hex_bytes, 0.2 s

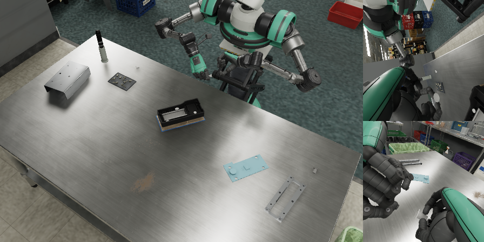R 133 1117 1203, 44 90 1, 9 -3 -100, 2, tips 18 35 106, 18 59 107, 6 44 67, -10 41 59, -22 41 54. L 175 1071 1204, -79 61 -12, 13 -2 -99, 18, tips 17 -24 106, 17 -70 107, 6 -43 74, -10 -40 66, -21 -39 59. Base. Camera 1349, 0 77 63, 100 1 0

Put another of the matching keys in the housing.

85484F7EF82881274DFF88008008008008008008008008008008008008008008007FF7F686B7FD7F6805CF1800800800800800800800800800800800800800800800800800800
